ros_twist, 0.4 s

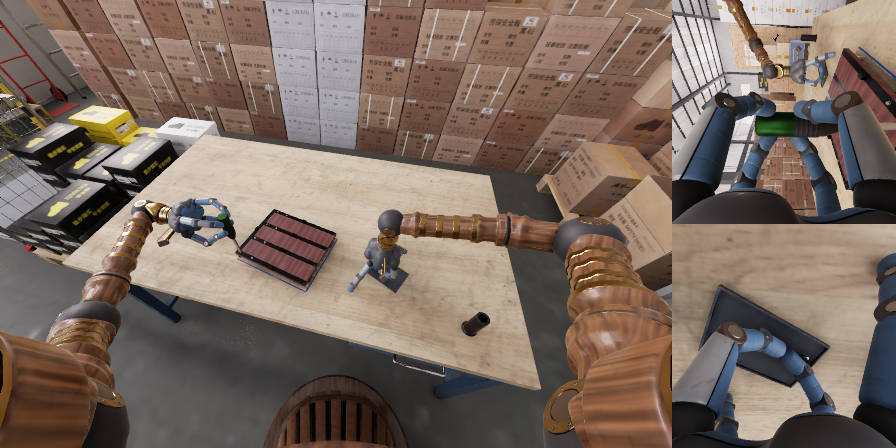R 572 -162 6, 0 0 -100, 81 59 0, 1, tips 0 -11 163, 134 0 166, 0 10 163, -137 0 165. L 623 367 223, -17 -98 -1, -72 13 -68, 38, tips 0 31 176, 30 2 177, -1 -28 176, -28 -2 176. Base. Head 0 50. Camera 114 2 836, 64 0 -77, 0 -100 0

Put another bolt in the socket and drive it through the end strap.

right_twist: {linear: {x: 0.000, y: 0.000, z: 0.000}, angular: {x: 0.00, y: 0.00, z: 0.00}}
right_gripper: {position: 0.010}
right_thumb: {thumb_x: 0.000, thumb_y: -0.009, thumb_z: 0.000}
right_index: {index_x: 0.023, index_y: 0.000, index_z: -0.017}
right_middle: {middle_x: 0.000, middle_y: 0.011, middle_z: 0.000}
right_ring: {ring_x: -0.015, ring_y: 0.000, ring_z: -0.015}
left_twist: {linear: {x: 0.000, y: 0.000, z: 0.000}, angular: {x: 0.00, y: 0.00, z: 0.00}}
left_gripper: {position: 0.024}
left_thumb: {thumb_x: 0.000, thumb_y: 0.000, thumb_z: 0.000}
left_index: {index_x: 0.000, index_y: 0.000, index_z: 0.000}
left_middle: {middle_x: 0.000, middle_y: 0.000, middle_z: 0.000}
left_ring: {ring_x: 0.000, ring_y: 0.000, ring_z: 0.000}
cmd_vel: {linear: {x: 0.000, y: 0.000}, angular: {z: 0.000}}
head: {pan: 0.00, tilt: 0.00}
